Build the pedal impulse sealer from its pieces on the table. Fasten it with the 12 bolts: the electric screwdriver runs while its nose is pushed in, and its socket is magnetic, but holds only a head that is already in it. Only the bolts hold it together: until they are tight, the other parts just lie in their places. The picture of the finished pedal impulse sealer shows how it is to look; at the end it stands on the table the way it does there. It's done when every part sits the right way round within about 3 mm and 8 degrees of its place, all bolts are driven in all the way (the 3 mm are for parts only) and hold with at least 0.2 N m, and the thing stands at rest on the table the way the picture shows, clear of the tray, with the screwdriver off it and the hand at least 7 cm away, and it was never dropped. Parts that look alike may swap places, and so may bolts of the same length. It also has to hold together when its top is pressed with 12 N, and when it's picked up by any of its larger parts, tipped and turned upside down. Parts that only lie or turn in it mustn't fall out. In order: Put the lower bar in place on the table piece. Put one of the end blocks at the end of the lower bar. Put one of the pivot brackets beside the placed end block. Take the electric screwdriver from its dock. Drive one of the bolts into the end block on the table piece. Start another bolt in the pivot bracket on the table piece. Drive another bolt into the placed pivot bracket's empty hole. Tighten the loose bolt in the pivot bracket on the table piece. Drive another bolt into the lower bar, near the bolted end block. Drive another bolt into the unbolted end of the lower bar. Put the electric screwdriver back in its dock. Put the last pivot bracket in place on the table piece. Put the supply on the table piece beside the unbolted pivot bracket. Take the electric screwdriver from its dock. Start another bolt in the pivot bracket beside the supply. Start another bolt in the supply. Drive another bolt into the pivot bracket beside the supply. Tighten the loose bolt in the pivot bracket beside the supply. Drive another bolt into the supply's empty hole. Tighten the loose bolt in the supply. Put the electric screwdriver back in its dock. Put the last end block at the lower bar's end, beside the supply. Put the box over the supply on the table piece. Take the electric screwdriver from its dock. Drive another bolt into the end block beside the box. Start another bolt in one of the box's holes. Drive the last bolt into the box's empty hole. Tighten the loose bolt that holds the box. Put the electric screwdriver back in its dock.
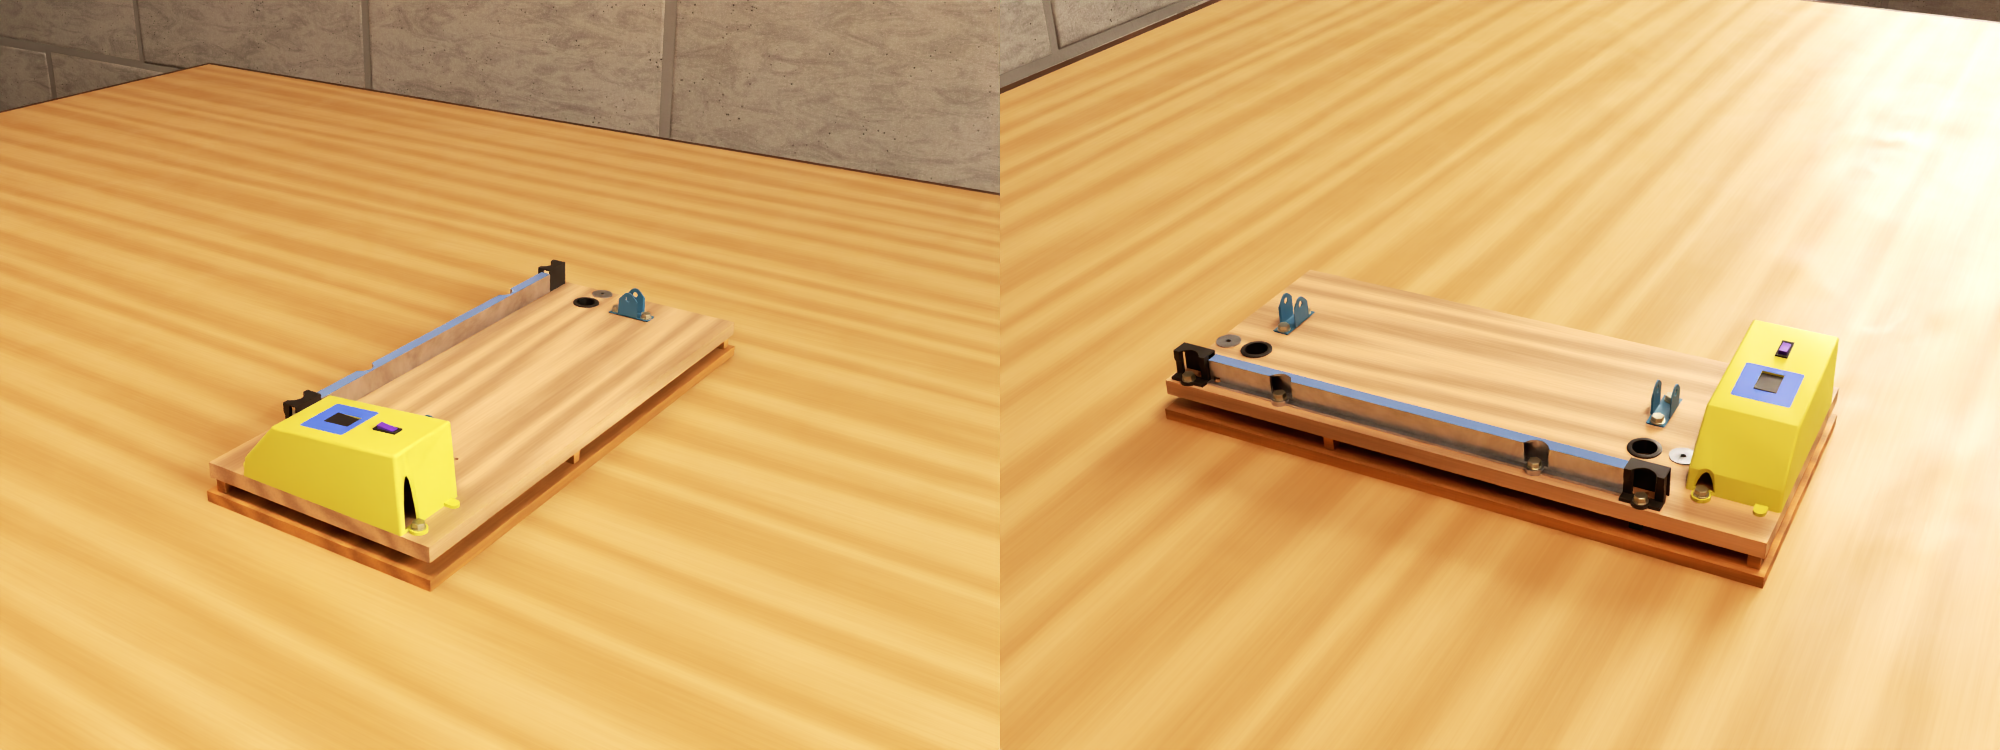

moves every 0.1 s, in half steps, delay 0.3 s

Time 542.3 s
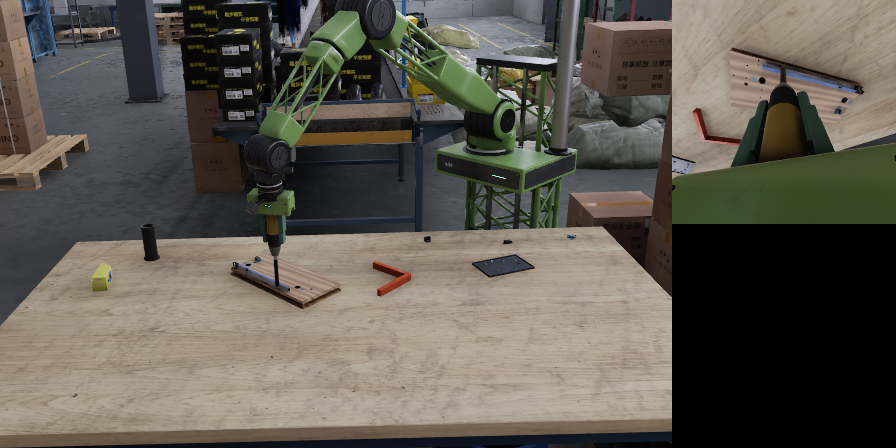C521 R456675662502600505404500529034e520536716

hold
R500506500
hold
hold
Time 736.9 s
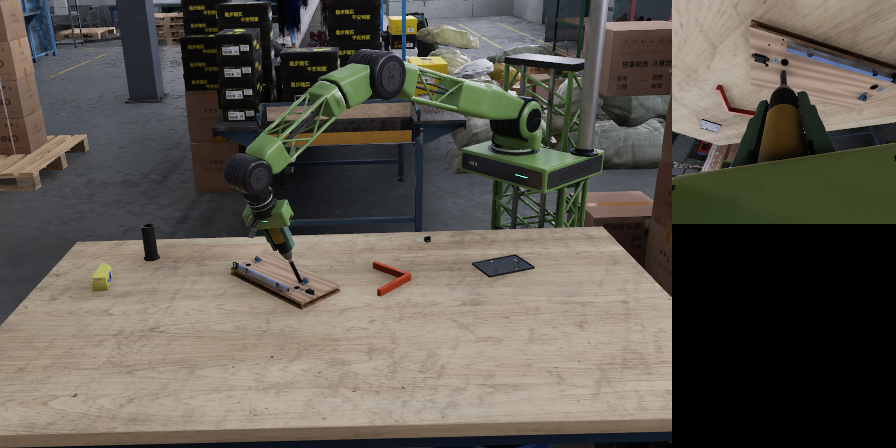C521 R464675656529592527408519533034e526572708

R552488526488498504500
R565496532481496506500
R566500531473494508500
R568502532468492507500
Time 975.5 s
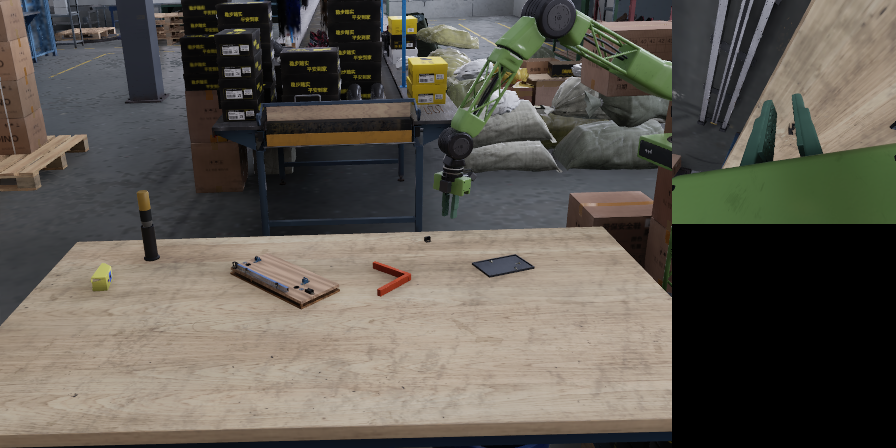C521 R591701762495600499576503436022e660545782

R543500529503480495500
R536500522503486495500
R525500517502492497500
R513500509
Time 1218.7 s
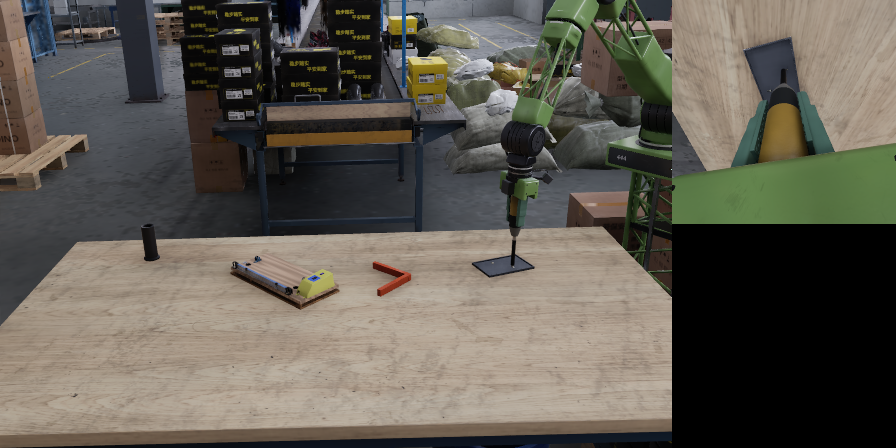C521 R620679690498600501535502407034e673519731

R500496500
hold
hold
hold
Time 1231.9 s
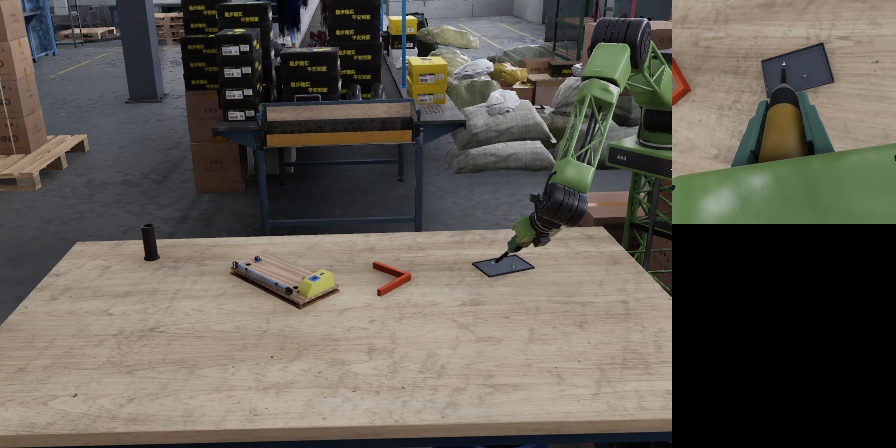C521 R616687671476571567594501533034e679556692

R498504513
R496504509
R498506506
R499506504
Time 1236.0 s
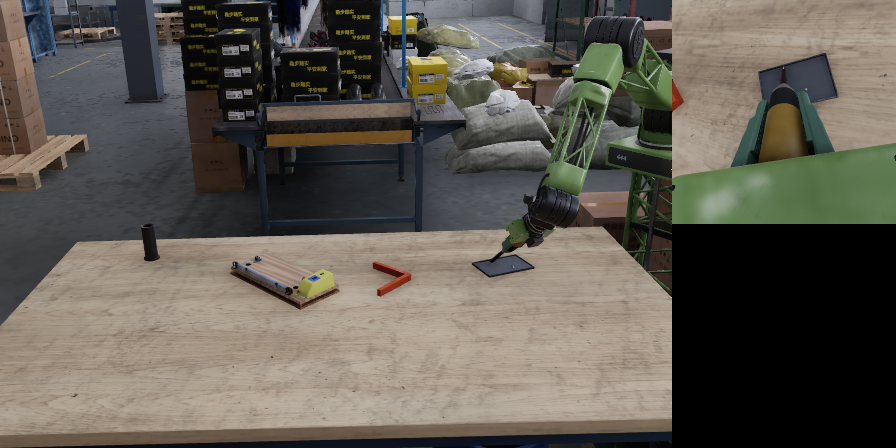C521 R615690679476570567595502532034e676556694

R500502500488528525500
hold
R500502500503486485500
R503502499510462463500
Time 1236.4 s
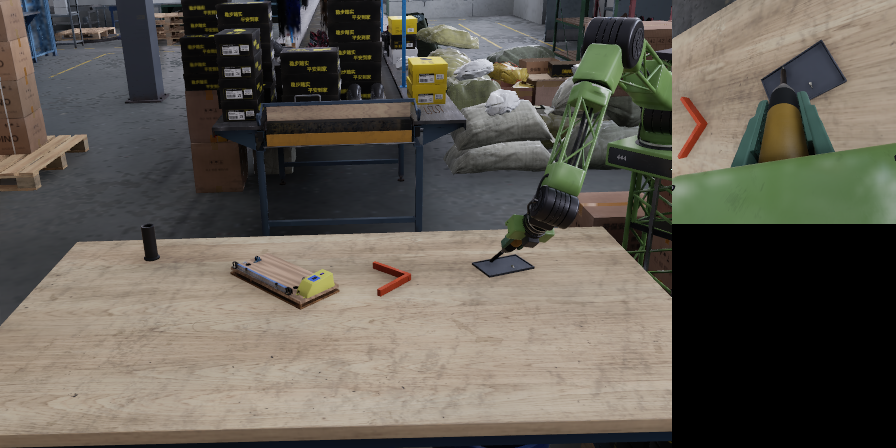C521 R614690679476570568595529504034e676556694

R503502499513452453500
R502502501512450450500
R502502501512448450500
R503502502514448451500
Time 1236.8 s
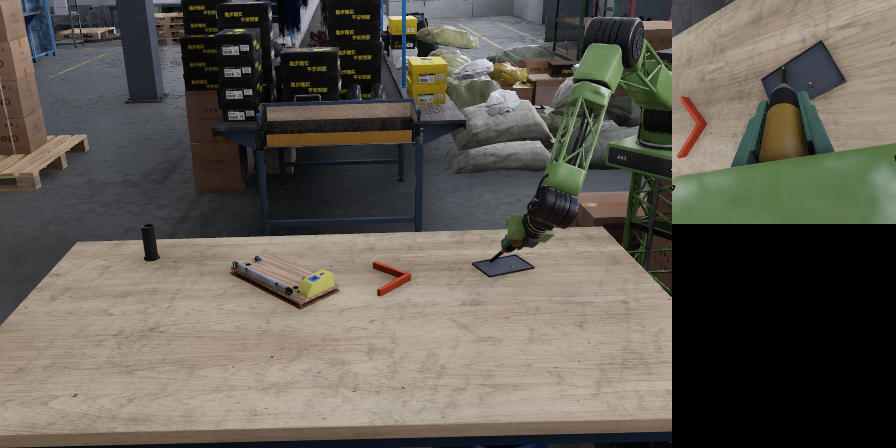C521 R614690679476569568597512522034e676556694

R502502501509464465500
hold
R498502499492514512500
R498502499485536533500
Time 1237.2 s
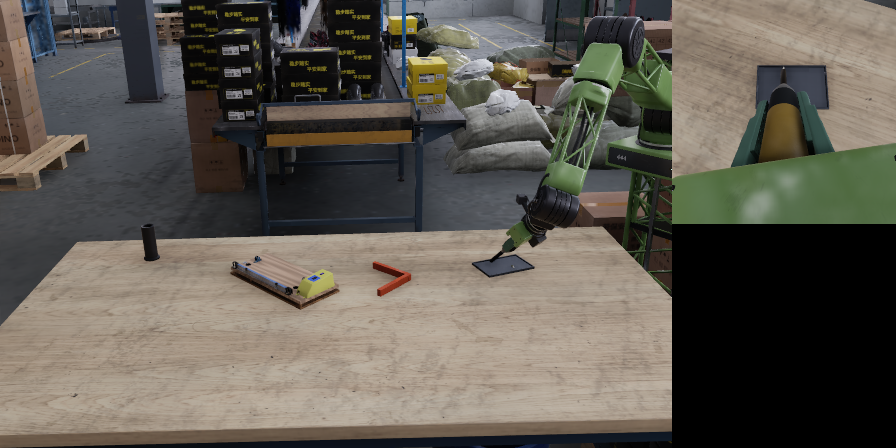C521 R615690680476570567579475555034e676556694

R498502499482548544500
R498502499482552548500
R497502501485542540500
R499502502489528524500
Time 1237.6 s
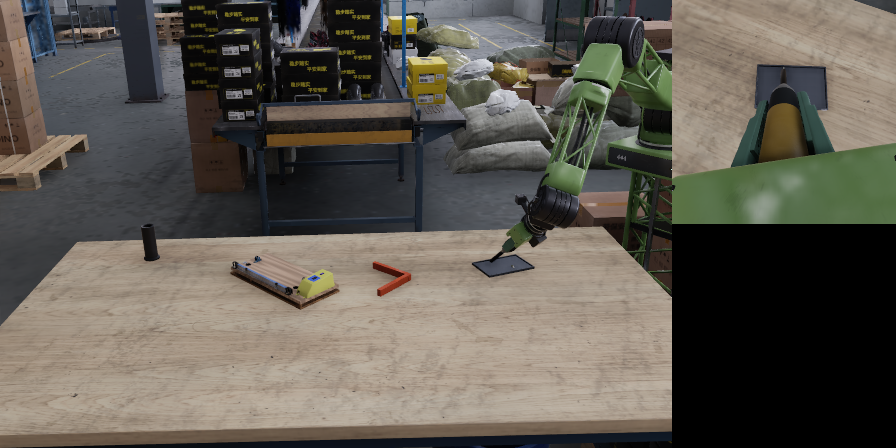C521 R615690680476570567592494539034e676556694

R500504500498502499500
R501506498510474475500
R502508497518460464500
R502508497518460464500
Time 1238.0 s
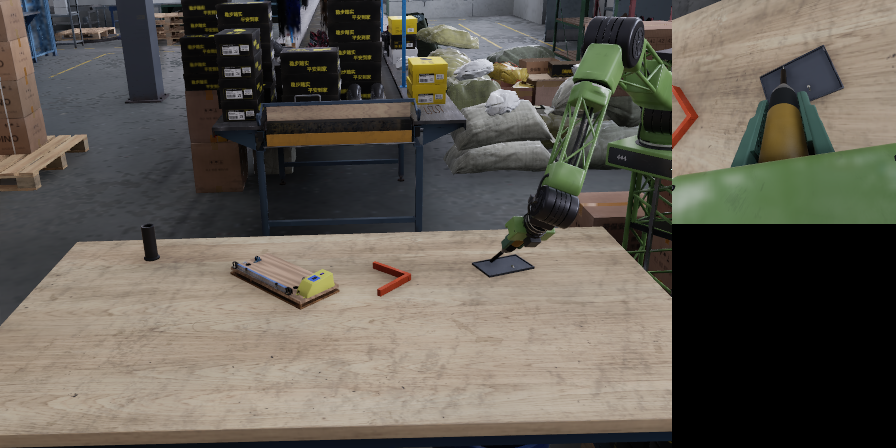C521 R614690680476570568597515519034e676556694

R501508498510484485500
R499508497500514517500
R499510494497530537500
R499510494498534542500
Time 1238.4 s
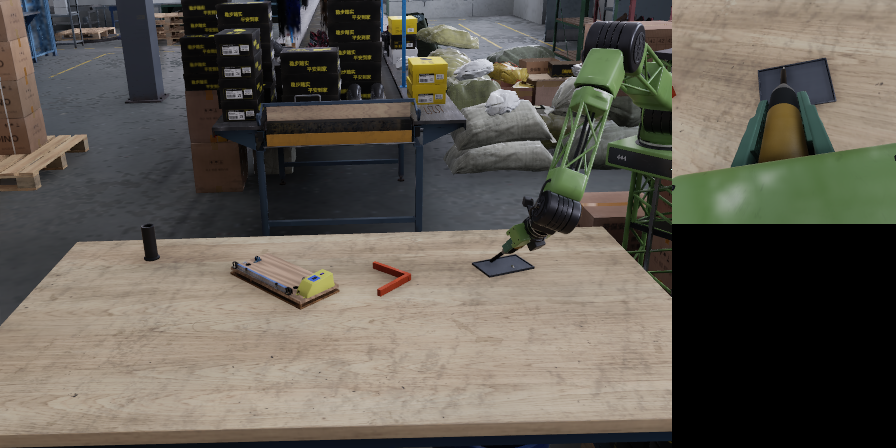C521 R615692679474566571590490542034e677560691

R501510496504514519500
R502510497515486486500
R504512498520474470500
R504512498519476472500
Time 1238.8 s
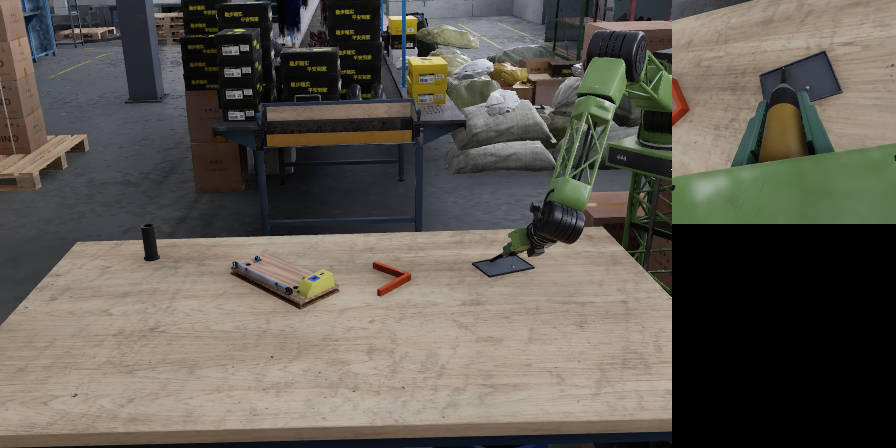C521 R615693678473560576596513524034e677566688

R502510497513492492500
R499512497506508516500
R498510496502510518500
R498504499
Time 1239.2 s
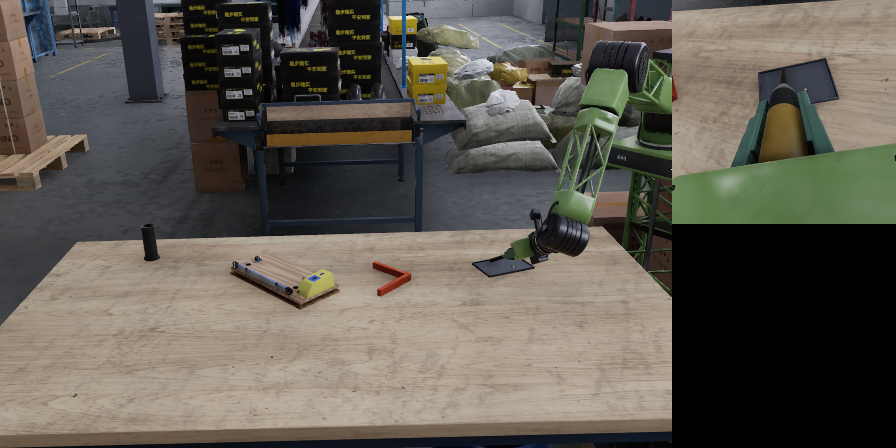C521 R616695677471552581592493538034e678572684

R499500502499500502500
hold
R497498501
hold
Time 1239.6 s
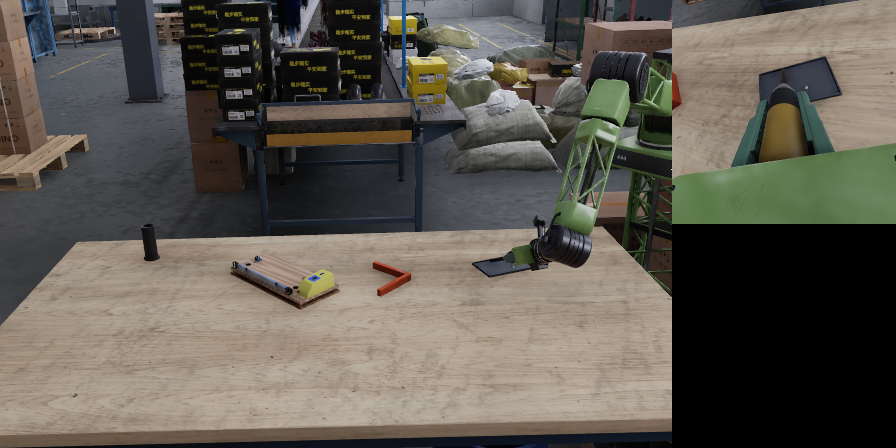C521 R616697676471548583594501533034e678576683

R498496499
R501494498
R502490497496500499500
R502482497489500498500
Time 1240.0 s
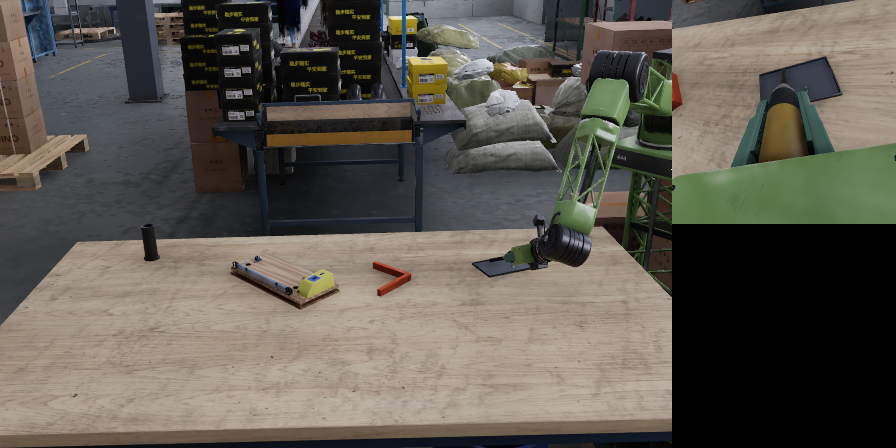C521 R615696676471548583594500533034e678576683

R499470502485500494500
R494458508477500491500
R488454511471500490500
R483454510468500490500
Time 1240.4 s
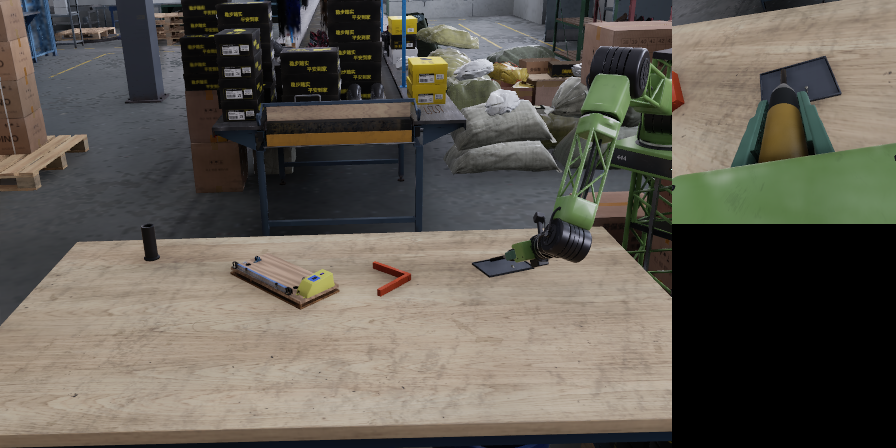C521 R616693676472555579594501533034e678569686

R481462506469500489500
R479468505472500491500
R482476505478500493500
R488482504485500494500
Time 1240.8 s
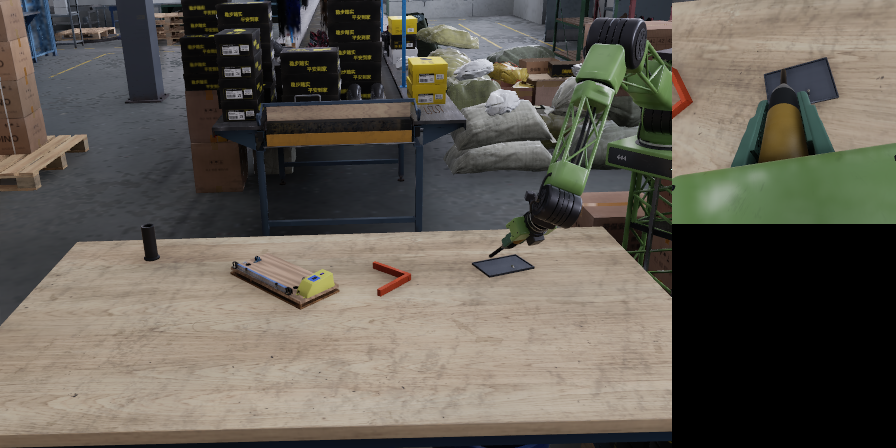C521 R612684678477573564594501533034e677551697

R493490503491500496500
R497496501
hold
hold
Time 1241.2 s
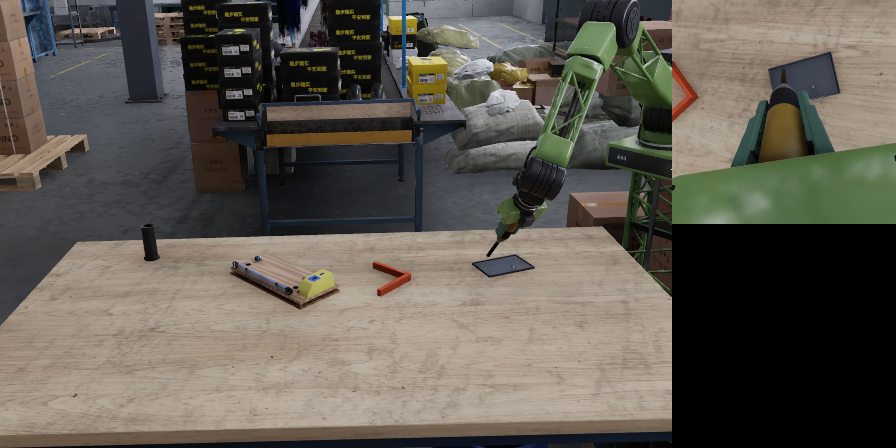C521 R610680678480582554594501533034e675544704

hold
hold
hold
hold
hold
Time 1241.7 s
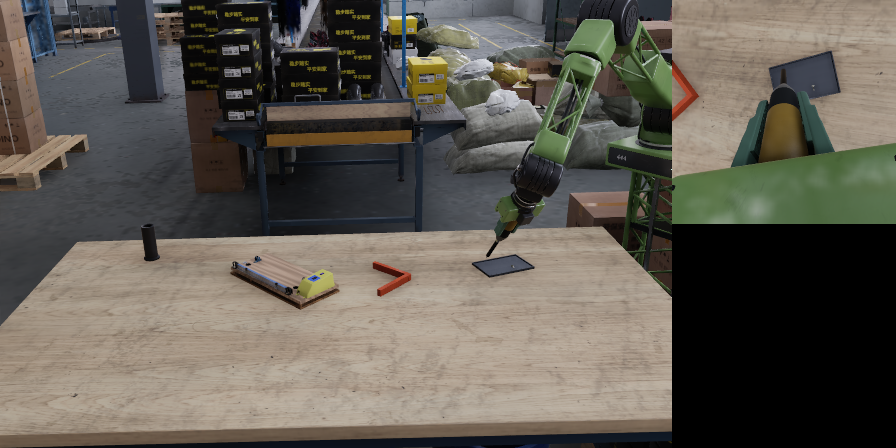C521 R609680678481582554594501533034e675544704

hold
hold
hold
hold
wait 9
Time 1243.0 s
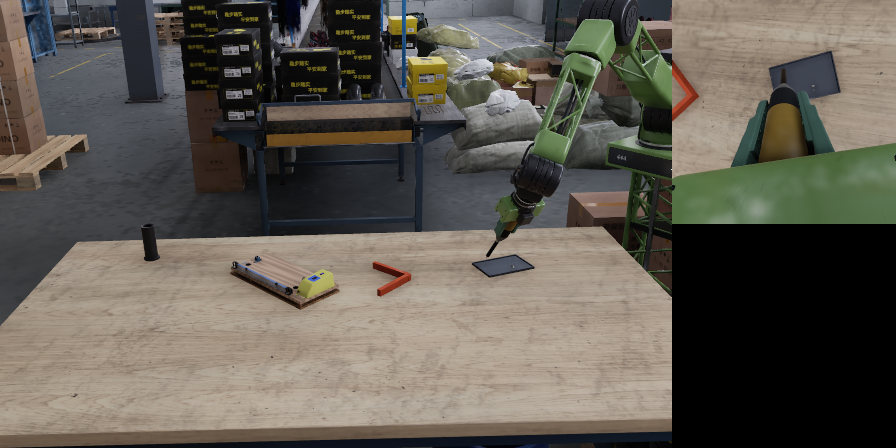C521 R609680678481582554594501533034e675544704

hold
hold
hold
hold
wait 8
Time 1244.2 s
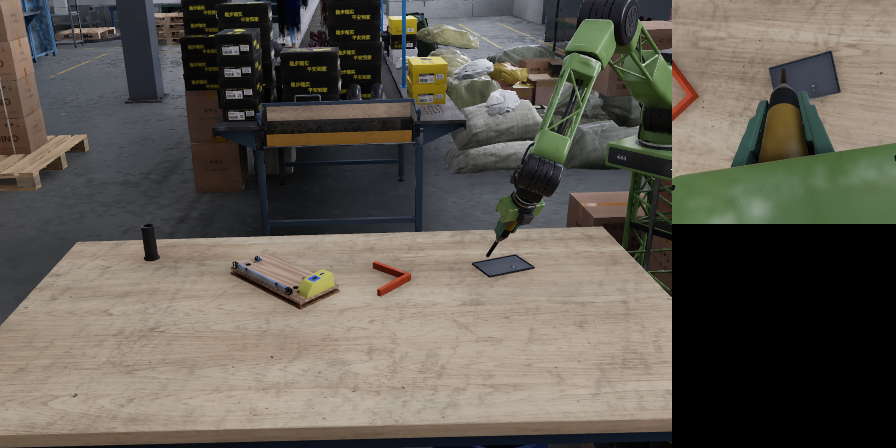C521 R609680678481582554594501533034e675544704

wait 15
R500496500
R495486497
R487472494498500499500
R470462487491494496500
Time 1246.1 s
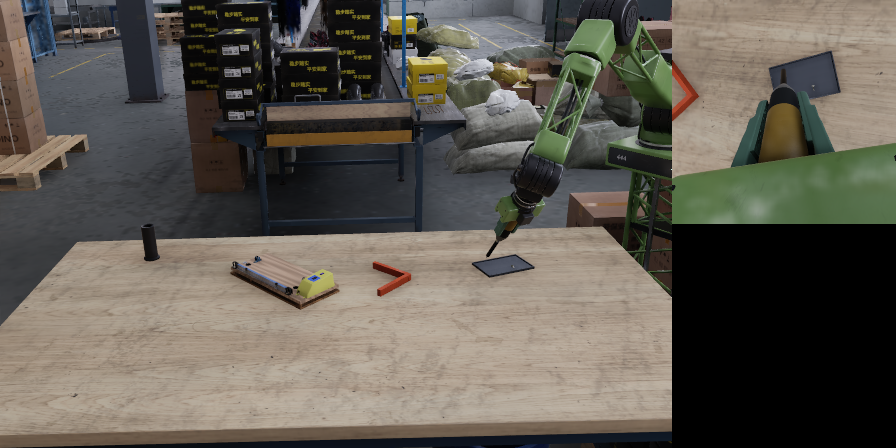C521 R609680678481582554594501533034e675544704

R450456478486488493500
R438454470479484488500
R432456465477482484500
R428454468474480485500
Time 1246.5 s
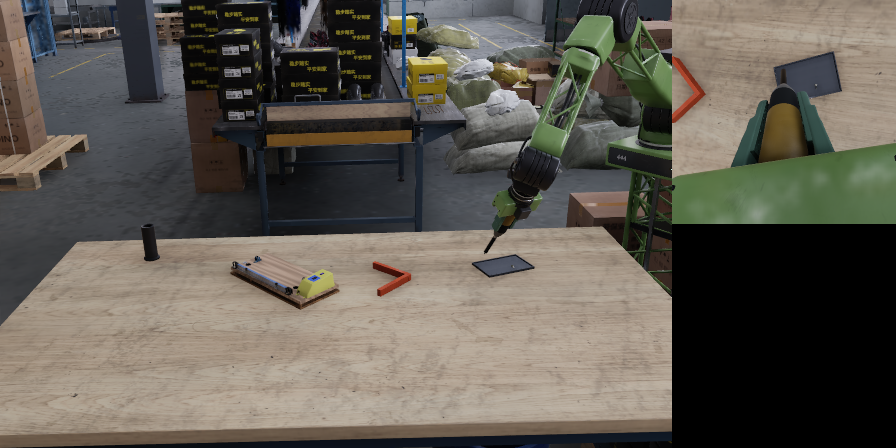C521 R603672675481586548593500537034e674540708

R425454464473480486500
R425452464473480486500
R425452464474478485500
R429456466474480485500
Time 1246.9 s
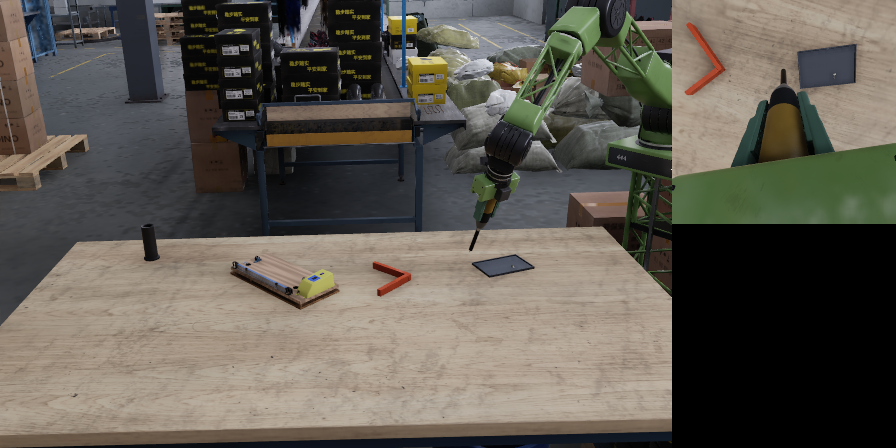C521 R588663668487595529586497550034e667540716

R434458469474482485500
R441462472477484487500
R451466476484486492500
R460474480489490495500
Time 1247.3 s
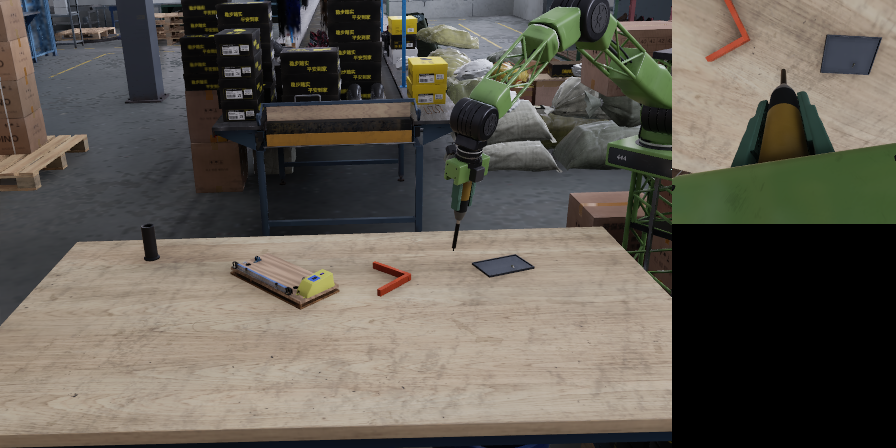C521 R574654661495599511579497562034e658545721

R471480485492496497500
R483490493497498498500
hold
hold
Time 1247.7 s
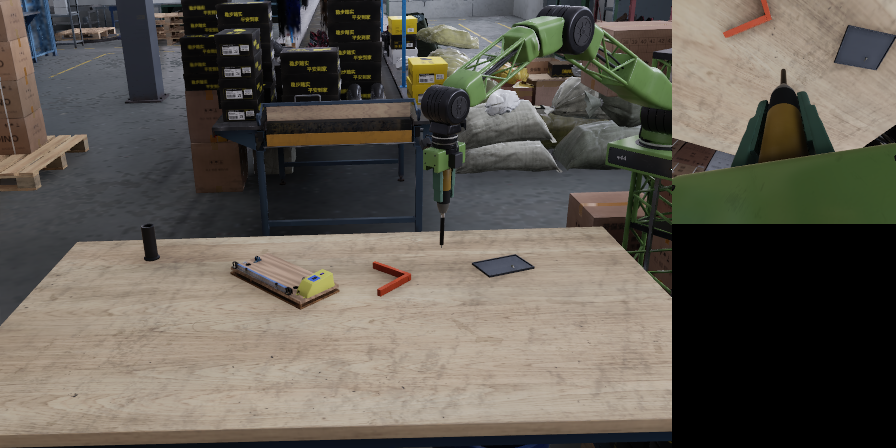C521 R564647656501600499573500569034e652553723

R500496500
hold
hold
B505496500
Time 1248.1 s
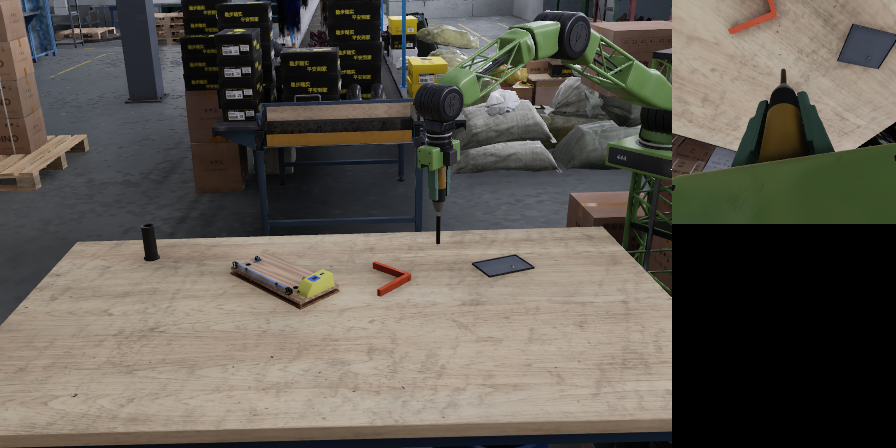C521 R563647655501600499572500569034e651554723

B514490499
B525483498
R497502501498500499500 B535476498
B543471498
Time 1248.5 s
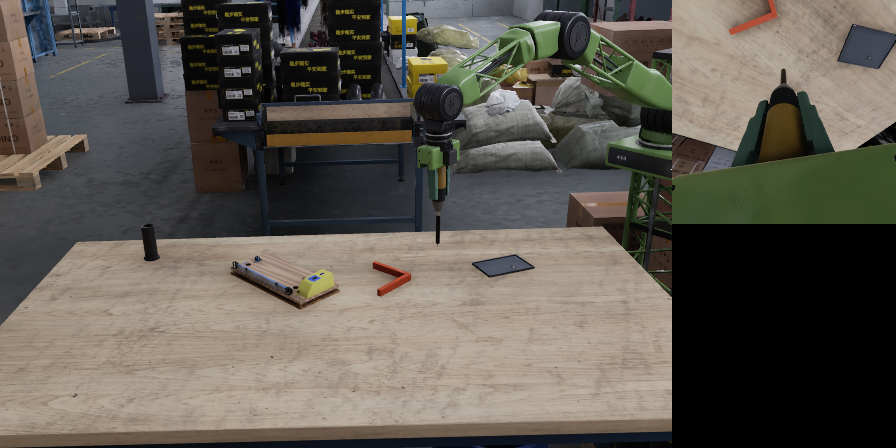C521 R561646655501600499572500569034e648554723

B548467498
B550465497
B550466497
B548468497
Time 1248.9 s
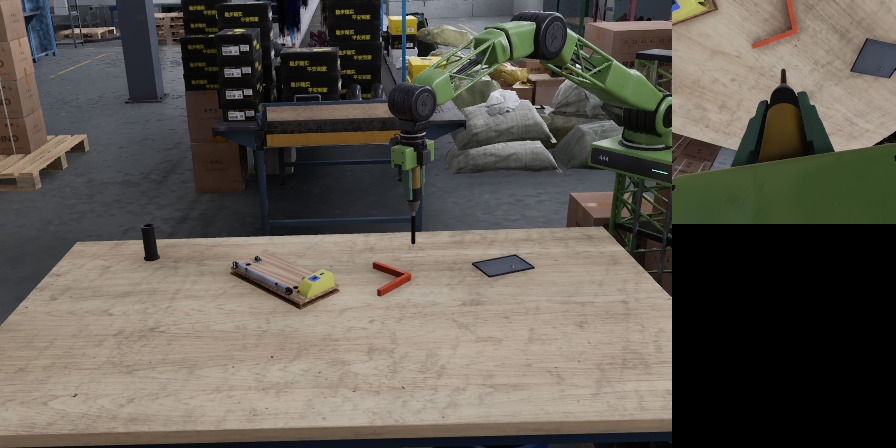C521 R536647657501600498573500568034e625554724

B543471498
B536475498
B527482499
B518489499
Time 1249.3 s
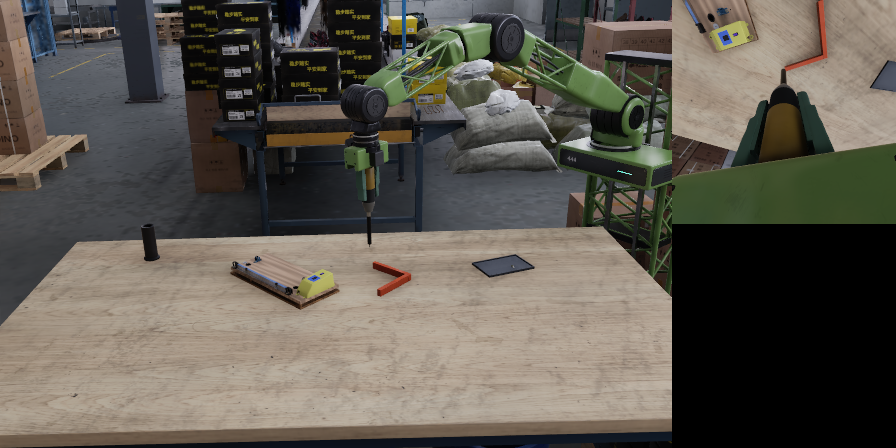C521 R512647659502600498573500568034e599554726

hold
hold
hold
hold
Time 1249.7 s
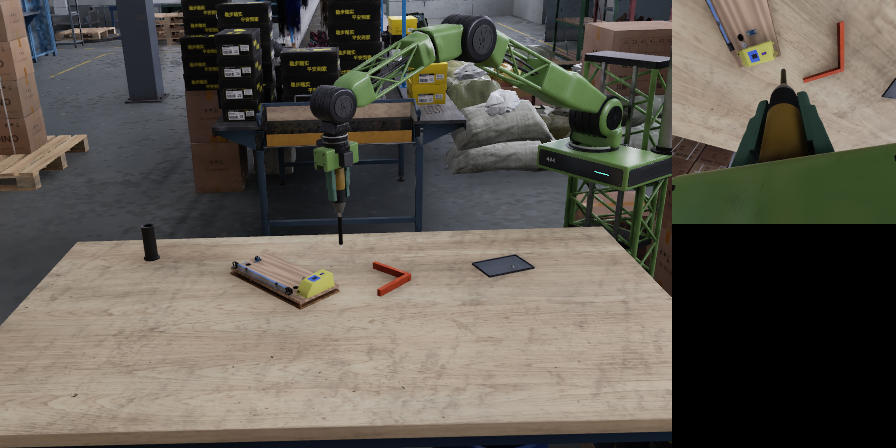C521 R498647660502600498574500568034e588554726

hold
hold
hold
hold
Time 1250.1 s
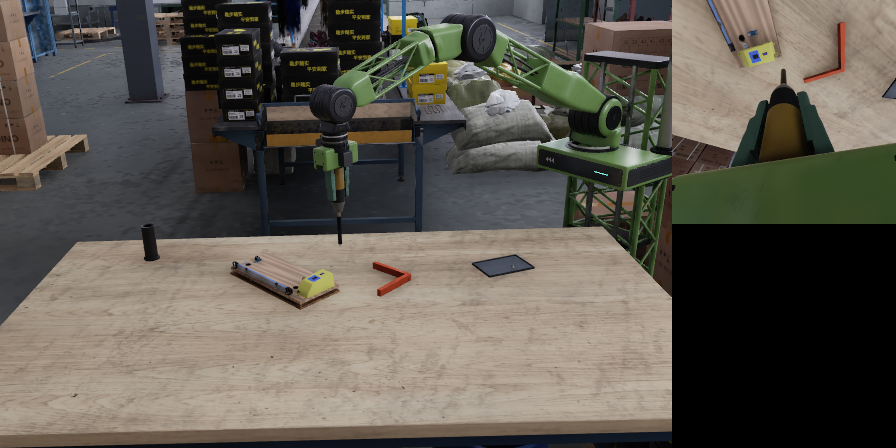C521 R499647660501600498574500568034e589554726

hold
hold
hold
hold
R500510500
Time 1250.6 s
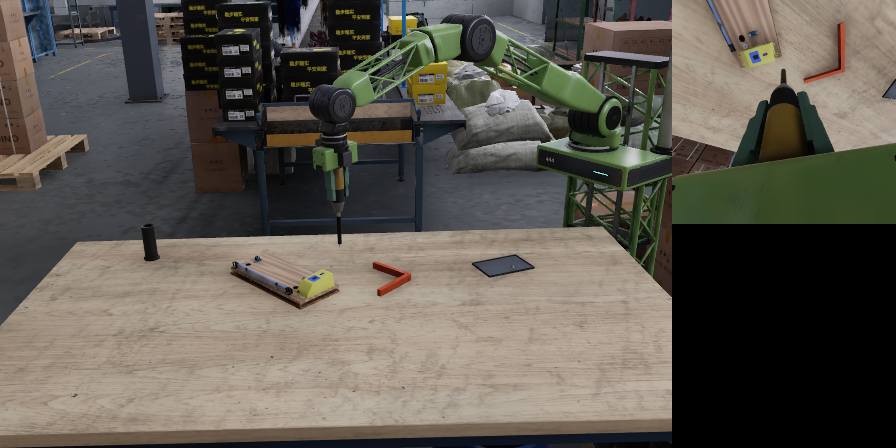C521 R499647660501600498574500568034e588554726

R501526498
R502546497
R503564495
R503568495
R505560496
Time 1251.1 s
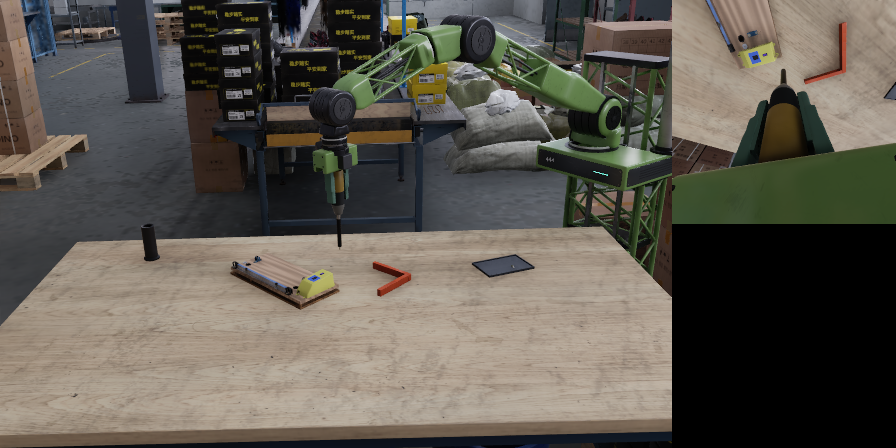C521 R499652660502600498574500568034e588556725

R504542498
R499532497
R498518499
R500504500
